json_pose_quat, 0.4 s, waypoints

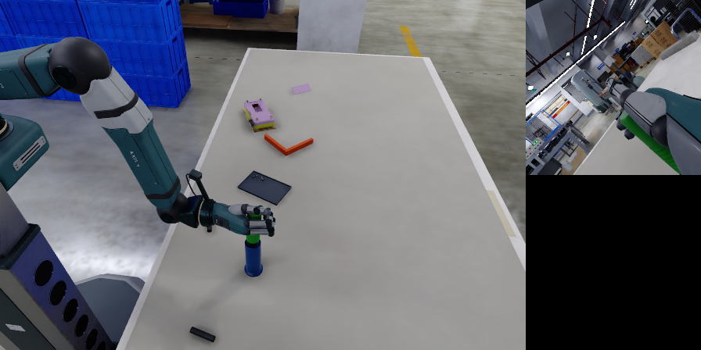R 42 -678 958, 54 -84 0, -84 -54 0, 0, tips 65 95 80, 22 59 90, 5 61 94. Base. Camera -518 -729 1551, 74 10 -66, 13 -99 0
{"arm": {"position": [0.042, -0.678, 0.958], "rotation": [0.340, 0.621, -0.339, 0.620], "gripper": 0.000, "thumb": [0.065, 0.095, 0.080], "index": [0.022, 0.059, 0.090], "middle": [0.005, 0.061, 0.094]}, "base": [0.000, 0.000, 0.000]}

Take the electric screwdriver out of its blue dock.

{"arm": {"position": [0.042, -0.681, 0.958], "rotation": [0.340, 0.620, -0.339, 0.620], "index": [0.022, 0.055, 0.084], "middle": [0.005, 0.056, 0.087]}}
